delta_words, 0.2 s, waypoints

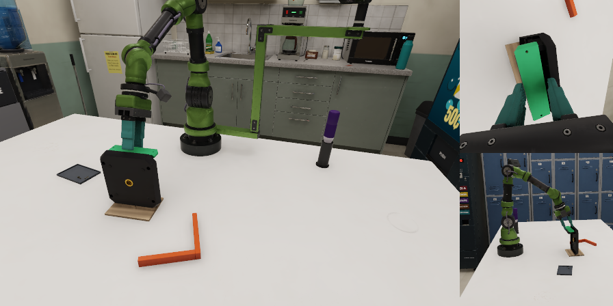R -247 292 589, -6 93 -37, -16 -37 -92, 36. Camera 468, 1 47 89, 100 -3 0

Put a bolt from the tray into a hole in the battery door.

R right 0 close 1
